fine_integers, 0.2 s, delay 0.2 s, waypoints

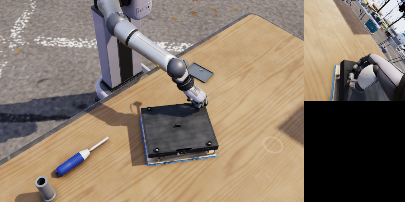R 677 -201 837, -8 7 -99, 94 34 -5, 6, tips 14 25 91, 15 50 92, 5 36 60, -9 34 53. Base. Camera 1146 -854 1788, -48 43 -77, 66 75 1
67716,-20064,83706,-17480,-24880,-174,594,1418,2487,9078,1497,5039,9200,536,3643,5965,-855,3396,5298,0,0,0

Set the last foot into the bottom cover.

67683,-19845,83814,-17448,-24935,-228,359,1433,2615,9023,1494,4850,9114,531,3659,5907,-859,3422,5119,-212,707,3
